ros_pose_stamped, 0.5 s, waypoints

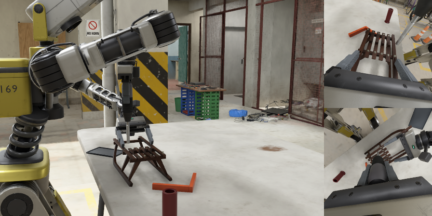R 298 45 281, 0 0 -100, 34 94 0, 37. L 347 105 107, 3 -85 -52, -100 -3 0, 103. Base. Camera 22 -1134 447, 32 93 -16, 95 -32 0
right_pose: {position: {x: 0.2976, y: 0.0446, z: 0.2811}, orientation: {x: 0.174, y: 0.985, z: 0.000, w: 0.002}}
right_gripper: {position: 0.0372}
left_pose: {position: {x: 0.3470, y: 0.1046, z: 0.1068}, orientation: {x: 0.626, y: -0.607, z: 0.353, w: 0.340}}
left_gripper: {position: 0.1029}
base: {forward: 0.0000, left: 0.0000, turn_left: 0.000}

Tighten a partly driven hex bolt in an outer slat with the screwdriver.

right_pose: {position: {x: 0.3161, y: -0.0240, z: 0.2675}, orientation: {x: 0.174, y: 0.985, z: 0.000, w: 0.002}}
right_gripper: {position: 0.0272}
left_pose: {position: {x: 0.3466, y: 0.1051, z: 0.1021}, orientation: {x: 0.628, y: -0.609, z: 0.349, w: 0.337}}
